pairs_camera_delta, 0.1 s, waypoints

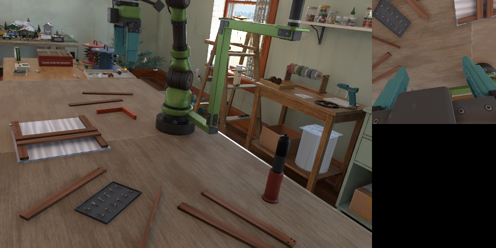R -167 -194 822, -10 93 36, -48 -36 80, 94. Camera 476, 11 -93 -36

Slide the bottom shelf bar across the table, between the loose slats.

position x=-4 y=+3 z=+3 grip=-40
